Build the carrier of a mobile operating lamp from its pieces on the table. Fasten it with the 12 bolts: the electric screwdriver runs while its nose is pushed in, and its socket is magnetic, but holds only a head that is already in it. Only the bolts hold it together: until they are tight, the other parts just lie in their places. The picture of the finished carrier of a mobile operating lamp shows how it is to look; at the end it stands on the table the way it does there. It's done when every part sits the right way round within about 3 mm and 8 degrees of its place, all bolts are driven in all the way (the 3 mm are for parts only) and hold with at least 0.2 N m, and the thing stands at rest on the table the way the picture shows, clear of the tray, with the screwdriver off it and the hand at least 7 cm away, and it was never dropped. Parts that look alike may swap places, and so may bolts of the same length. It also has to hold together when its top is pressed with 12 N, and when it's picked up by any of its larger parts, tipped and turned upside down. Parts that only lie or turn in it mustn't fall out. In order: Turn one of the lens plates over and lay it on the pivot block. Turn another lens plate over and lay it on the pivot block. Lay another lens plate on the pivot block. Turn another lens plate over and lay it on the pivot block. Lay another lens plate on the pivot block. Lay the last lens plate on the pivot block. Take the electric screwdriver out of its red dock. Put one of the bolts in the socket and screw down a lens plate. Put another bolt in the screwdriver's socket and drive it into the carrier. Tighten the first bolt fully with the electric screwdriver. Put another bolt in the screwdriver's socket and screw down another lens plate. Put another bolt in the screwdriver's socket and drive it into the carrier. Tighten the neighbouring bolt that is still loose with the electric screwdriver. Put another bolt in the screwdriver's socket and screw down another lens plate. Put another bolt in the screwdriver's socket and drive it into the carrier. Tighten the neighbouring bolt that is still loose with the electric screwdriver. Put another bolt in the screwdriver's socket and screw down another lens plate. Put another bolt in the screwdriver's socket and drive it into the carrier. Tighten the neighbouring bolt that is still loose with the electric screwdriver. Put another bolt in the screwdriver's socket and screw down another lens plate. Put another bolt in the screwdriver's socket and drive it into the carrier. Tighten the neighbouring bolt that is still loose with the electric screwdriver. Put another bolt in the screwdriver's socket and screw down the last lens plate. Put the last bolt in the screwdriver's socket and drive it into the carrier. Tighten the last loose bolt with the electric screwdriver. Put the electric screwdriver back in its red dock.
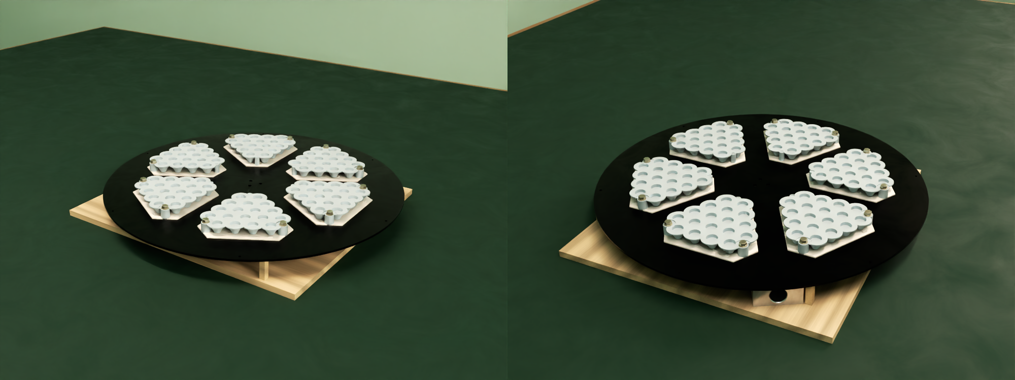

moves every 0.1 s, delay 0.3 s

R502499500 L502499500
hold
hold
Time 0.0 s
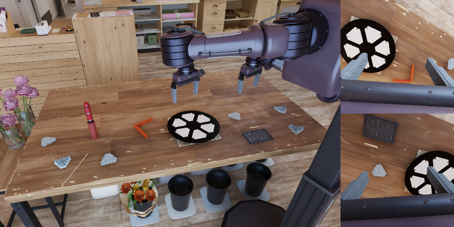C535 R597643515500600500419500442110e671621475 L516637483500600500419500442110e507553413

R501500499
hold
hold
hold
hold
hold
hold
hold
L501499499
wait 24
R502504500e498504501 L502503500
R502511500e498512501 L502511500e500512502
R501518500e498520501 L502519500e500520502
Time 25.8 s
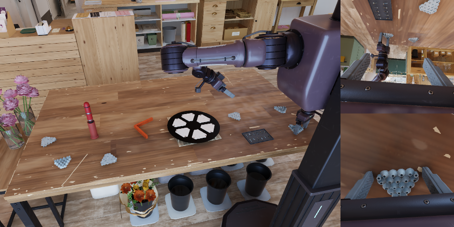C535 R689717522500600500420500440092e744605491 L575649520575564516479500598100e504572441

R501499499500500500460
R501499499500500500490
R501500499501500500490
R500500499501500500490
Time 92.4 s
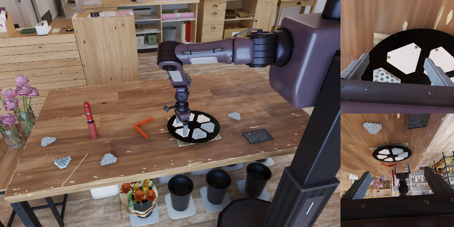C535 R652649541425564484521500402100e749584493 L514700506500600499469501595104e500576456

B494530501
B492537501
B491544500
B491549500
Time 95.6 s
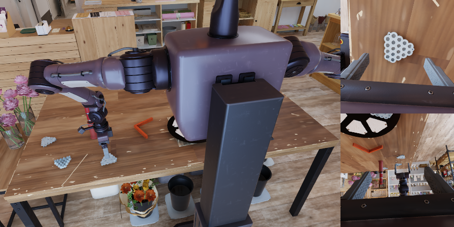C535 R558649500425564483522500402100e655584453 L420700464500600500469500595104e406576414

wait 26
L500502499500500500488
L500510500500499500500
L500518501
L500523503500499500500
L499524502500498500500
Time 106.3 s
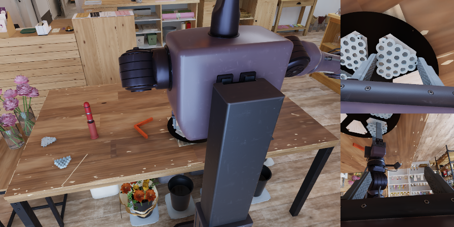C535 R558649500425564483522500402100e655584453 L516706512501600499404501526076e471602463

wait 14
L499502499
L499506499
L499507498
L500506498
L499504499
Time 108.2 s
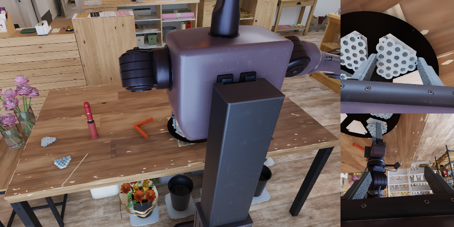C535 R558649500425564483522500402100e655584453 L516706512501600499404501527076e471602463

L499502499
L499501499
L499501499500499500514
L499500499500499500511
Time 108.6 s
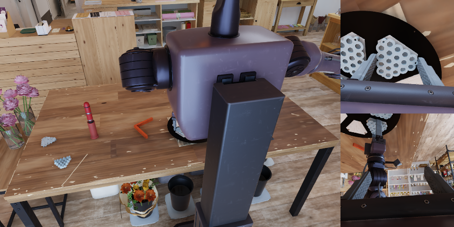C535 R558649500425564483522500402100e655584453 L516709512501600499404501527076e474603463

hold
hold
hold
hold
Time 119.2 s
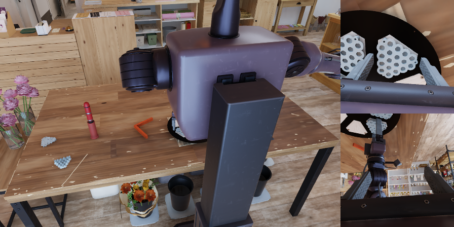C535 R558649500425564483522500402100e655584453 L516708512501600500403501526087e473602463

L466494470500512500500
L463499466500513500500e458493485
L462500465500513500500
L464500466500513500500
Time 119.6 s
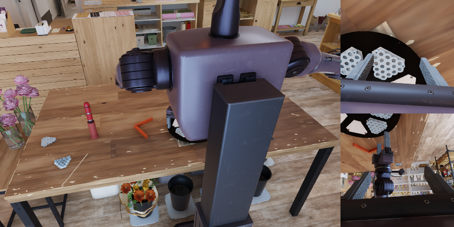C535 R558649500425564483522500402100e655584453 L507700504501600500407501537087e457599462

L466500466500513500500
L465501467500513500500
L463501469500514500500
L463500469499514500500e473486477
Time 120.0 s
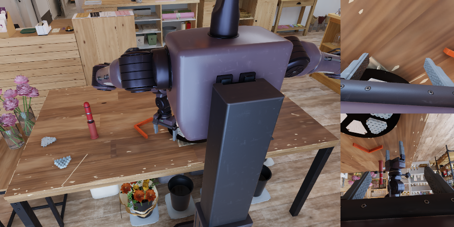C535 R558649500425564483522500402100e655584453 L492701491501600500415501553104e438596453

L465498468500513500500
L466498468500513500500
L466500468500513501500
L466501468500513501500
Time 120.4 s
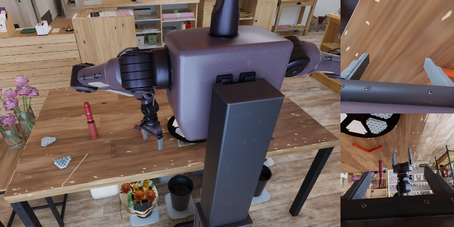C535 R558649500425564483522500402100e655584453 L476701477501600500428501570104e424591442

L465501467500513500500
L466502468500512500500
L471505470500511500500e488488474
L480509477500508500500
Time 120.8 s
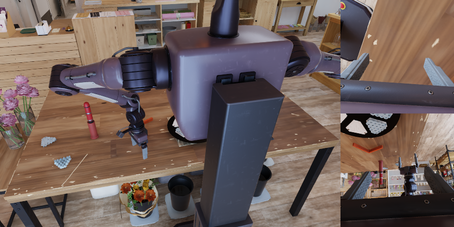C535 R558649500425564483522500402100e655584453 L461701463500600500444500583104e413585428

L490513488500504500500
L496512495
hold
hold
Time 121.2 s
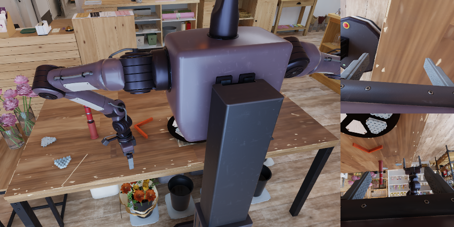C535 R558649500425564484522501402100e655585453 L448704450500600500459500591104e408581415

hold
hold
hold
hold
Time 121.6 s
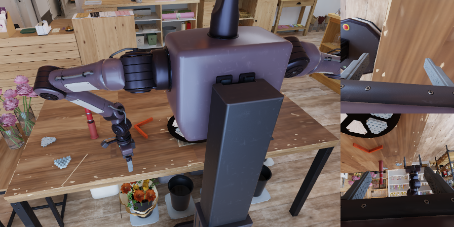C535 R558649500425564483522500402100e655585453 L447706450500600500459500591104e408582416

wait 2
B502505500
B506514500
B510525500
B513534500
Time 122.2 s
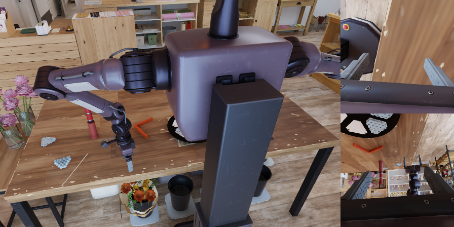C535 R558649500425564483522500402100e655585453 L447706450500600500459500591104e408582416

B516542500
B519549500
B521554500
B522557500
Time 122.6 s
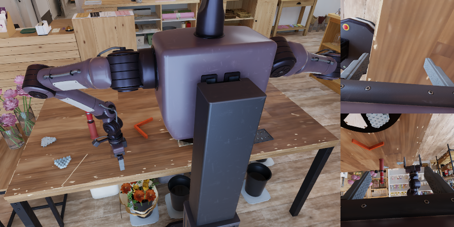C535 R548649502425564484522501402100e644585455 L437706451500600500459500591104e397582417

B523560500
B524561500
B523559501
B522555501
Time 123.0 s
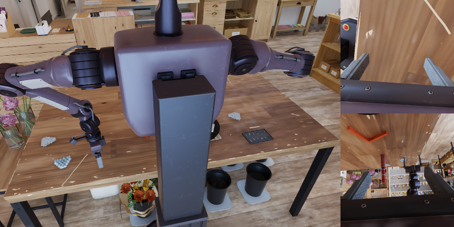C535 R519649506425564483522500402100e619585459 L408706456500600500459500591104e372582421

B520551500
B518545500
B515538500
B511529500
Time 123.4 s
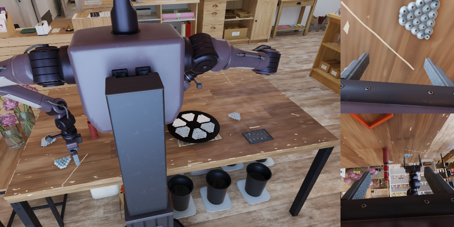C535 R490649511425564483522500402100e591585463 L380706460500600500459500591104e344582425

B507520500
B504510500
hold
hold
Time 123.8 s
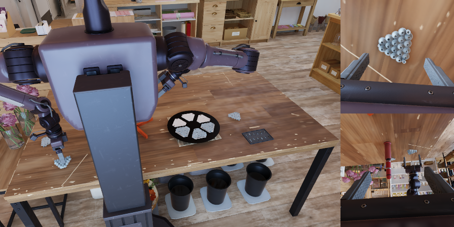C535 R475649513425564483522500402100e573584466 L365707462500600500459500591104e326582428

hold
hold
L498501499
hold
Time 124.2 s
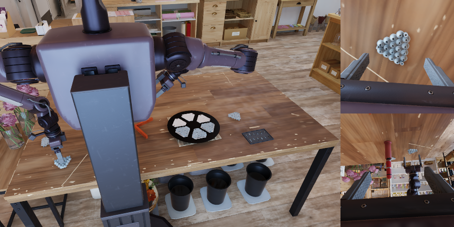C535 R473649513425564483522500402100e570584466 L363706462500600500459500591104e323582429

hold
hold
hold
hold
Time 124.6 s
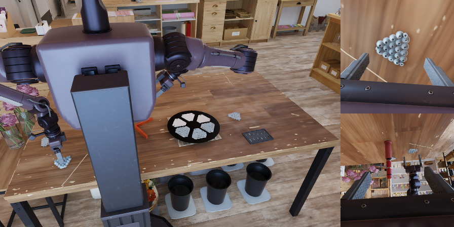C535 R473649513425564483522500402100e570585466 L362706462500600500459500591104e323582429

hold
hold
hold
hold
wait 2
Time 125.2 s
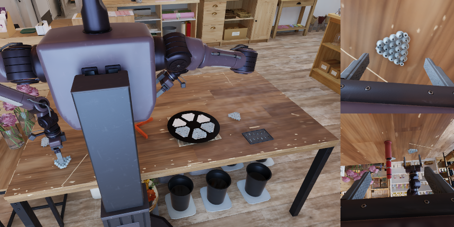C535 R473649513425564483522500402100e570585466 L362706462500600500459500591104e323582429

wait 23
L500500499500500500488
L500500500500495500500
L500501500500488500500
L499502500500482500500
L499503500500478500500
L498503500500476500500
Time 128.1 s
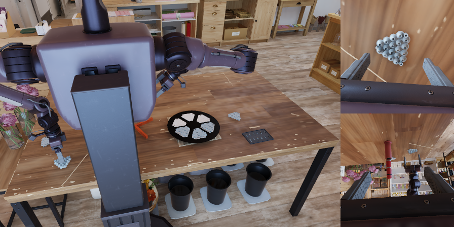C535 R473649513425564483522500402100e570585466 L363707463500600500454500589093e323582429

L498503500500476500500
L498503501500476500500
L498502501500477500500
L498502501500477500500e501502502
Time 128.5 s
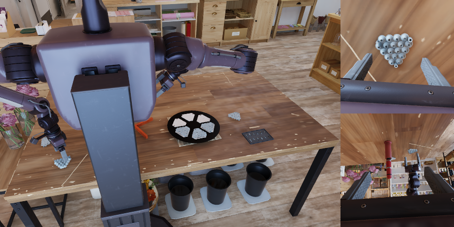C535 R473649513425564483522500402100e570585466 L362708463500600499426500568092e323584428

L499503501500476500500
L499504501501476501500
L499503501500476501500
L499502502500477500500
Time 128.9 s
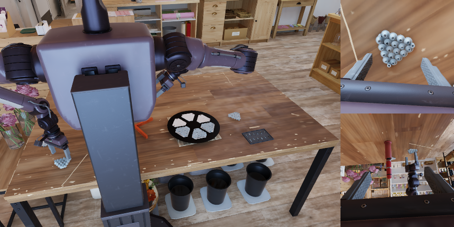C535 R473649513425564483522500402100e570585466 L361709464500600499407500537092e324585427

L498502501500477500500
L498503501500476500500
L498503501501476500500e501502502
L499504500501479500500
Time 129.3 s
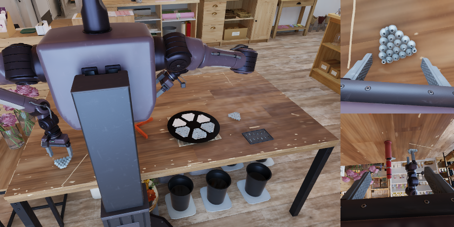C535 R473649513425564483522500402100e570585466 L361711465499600499400500505092e324587427

L499506500500482500500
L499508500500488500500
L499508500
L499507500
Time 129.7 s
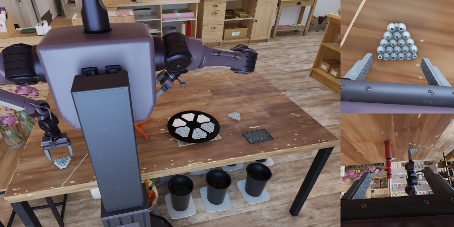C535 R473649513425564483522500402100e570585466 L360713465500600500406499466092e324588427

L500504499
L501502499
L501502499500500500460
L500501499500500500460
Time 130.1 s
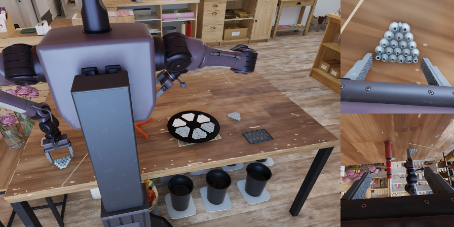C535 R473649513425564483522500402100e570585466 L359716466500600499409499459092e326591428

L500500500500500500460
hold
L500499499500500500460
L500499499500500500490
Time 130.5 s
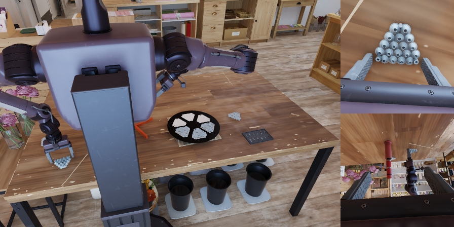C535 R473649513425564483522500402100e570585466 L360717466500600499409499459088e326591428

L500500499500500500490
L500500500501500500490
hold
L500499499500500500500
hold
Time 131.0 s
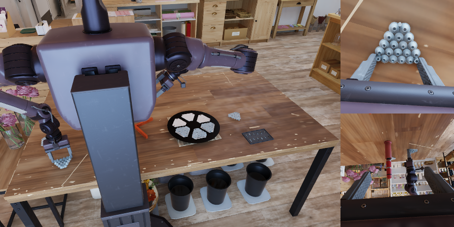C535 R473649513425564483522500402100e570585466 L360717466500600499409499459076e326592428

hold
L500500499
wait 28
R499499499501500501500 L500498499
R494498498503497505500 L501489499
R487496498506494510500 L502479500
R480494498509491515500 L503471501500501499500
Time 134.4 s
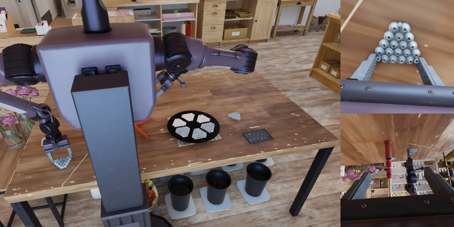C535 R473649513425564483522500402100e570585466 L360717466500600500409500459076e326591428

R475493499512490519500 L505466502500502497500
R472493499515490522500 L508463504501503495500
R471492498516491523500 L511461506502505493500
R471492499516493523500 L515458508502506491500
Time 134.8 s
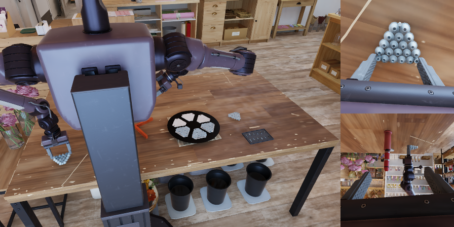C535 R469648513419557482528510404100e569587467 L360711466500600500409500460076e324587425

R471493500517494523500 L517456509502507490500
R473492499516496522500 L519455510503507490500e497483491
R476492499514498519500 L519456511503507490500
R483494498511499514500 L519457511504507489500
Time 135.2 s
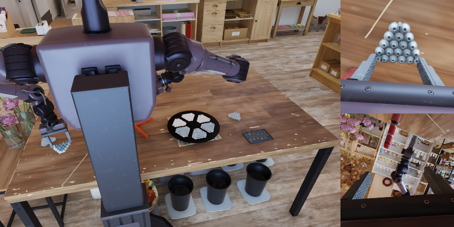C535 R454644513406528479532545417100e564597469 L365691469511599502406511467076e321579418

R489496499508500510500 L518457510504507489500
R495497499504500505500 L519457512505507489500
L522459515506508487500
R501499499 L529463519508511484500
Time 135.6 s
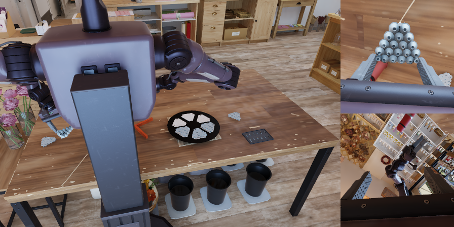C535 R443641513403505478519569431100e557604471 L373671474527596505406527478076e320573413

L537469524511512481500
L539480526513512479500
L539488527515512479500
L539492526516511479500e502511520
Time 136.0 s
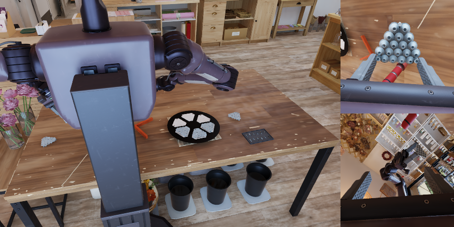C535 R442640513403501478516573433100e556606471 L383653481547588510412547494076e319570411

L538493525517509479500
L537491525518508479500
L537489524519507480500
L537487524519506480500
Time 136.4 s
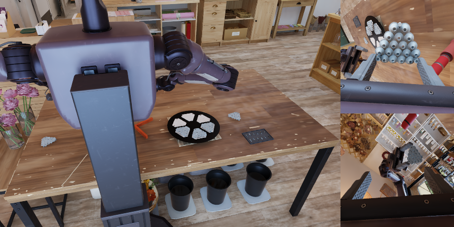C535 R442640513403501478516572433100e556606471 L399647492571569514429568519076e320573418

L537486524519505480500
L534485523519503481500
L529486520517501483500
L521489515513500487500e514520517
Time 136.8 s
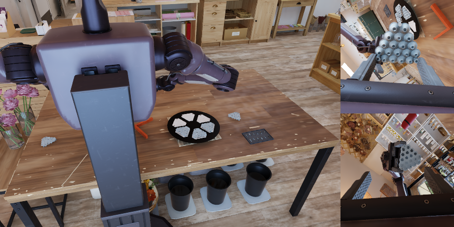C535 R442640513403501478516572433100e557606471 L417642505592534519461577550076e323582428

L514493509509499491500
L506496504505499495500
hold
L500500499500500500500
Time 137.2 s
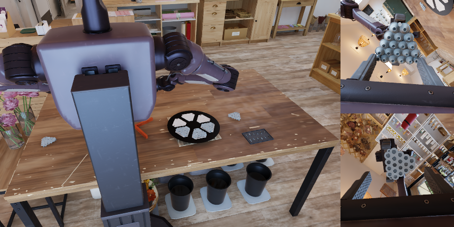C535 R442640513403501478516572433100e557606471 L429636513598507520481570568076e329593436

hold
hold
hold
hold
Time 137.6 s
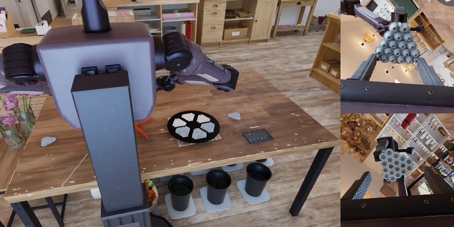C535 R442640513403501478516572433100e557606471 L431635515598500521484567573076e331595437

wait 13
R500500499500500501490
R493500497
R485500495
R482500494500501500500
R482500494
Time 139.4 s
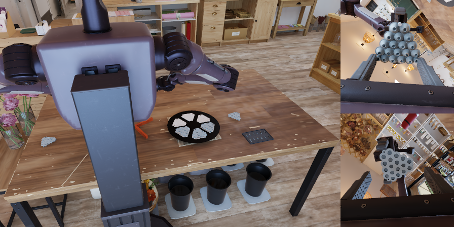C535 R442640513403500478516572433100e556606471 L432635515598500521484567572076e331595438

R485499494
R489498496
R493498497
hold
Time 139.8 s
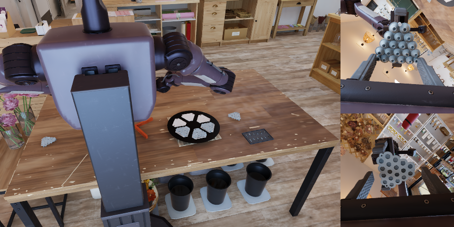C535 R436641511402500478515572433090e553609471 L432635516598500521484567572076e331595438

hold
R501500499500500500460
R501499499500500500460
R500499499500500500460
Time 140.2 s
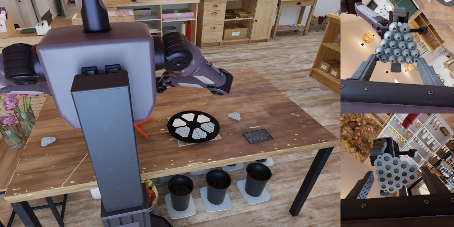C535 R431640510402500479515572433090e552611471 L432635515598500521484567572076e331595438

hold
hold
R501499499500500500460
R501499499500500500490
R500500499500500500490
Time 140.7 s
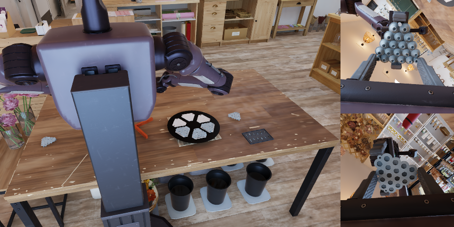C535 R431640510402500479515572433076e552611471 L432635515598500521484567572076e331595438

R500500499500500500490
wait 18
L500499499500500500518
hold
hold
hold
hold
hold
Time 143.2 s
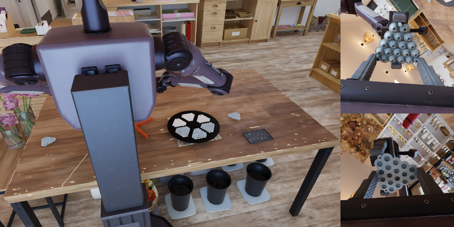C535 R431640510402500478515572432074e552611472 L432635516598500521484567572076e331595438

hold
R507500500 L493499497
R516501502500500499500 L482499495
R526508506499500493500 L474500493501500502500
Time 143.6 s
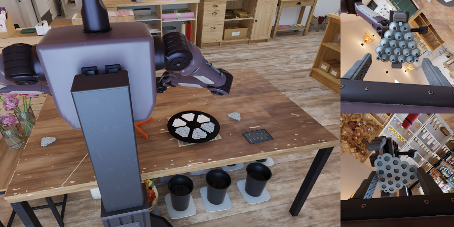C535 R431641510402500479515572432074e552611472 L432635516598500521484567572094e331595438

R534516510497500487500 L470501491503500504505
R538523514496501482500 L468505488507501509500
R538528516495502479500 L468511485512502517500
R539529515495503477500 L470513484515503522500
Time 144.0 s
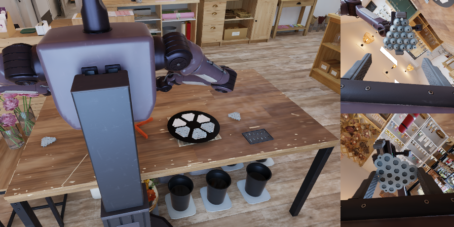C535 R440643513403507479520570431074e555608471 L423635514598502521483566573094e328593434

R539528514495503477500 L473514483516505524500
R541528515496504478500 L474515482516507525500
R542529516496505478500 L473515483516509525500
R542529516496505477500 L473514484514510523500
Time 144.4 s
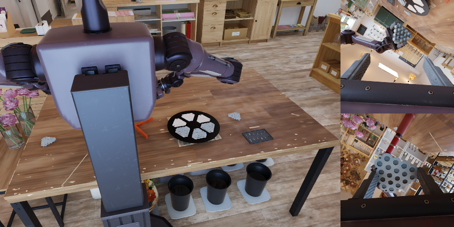C535 R455654519408533480536557426074e560599473 L410639508596521521472548583099e323582427

R542527515497506477500 L474512485512510522500
R541526514498507478500 L479509489510509518500
R541526514498507478500 L486506491507507512500e499492500
R542526516499508478500 L493503494503504507500
